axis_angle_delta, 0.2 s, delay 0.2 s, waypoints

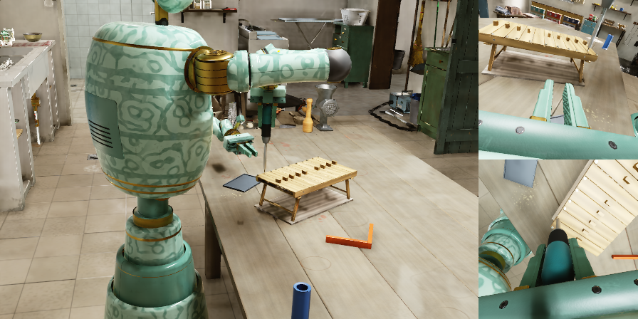R 355 -137 1049, 0 0 -100, 71 -71 0, 31. L 463 37 875, -17 -97 -17, -98 18 1, 15. Base. Camera -816 -1275 1507, 64 69 -34, 74 -67 2

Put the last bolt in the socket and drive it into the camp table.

right position: 0.0 0.0 -0.1; rotation: -0.28 0.20 -0.94 0.7; gripper: 0.0
left position: 0.0 0.0 0.0; rotation: 0.87 0.05 0.50 0.6
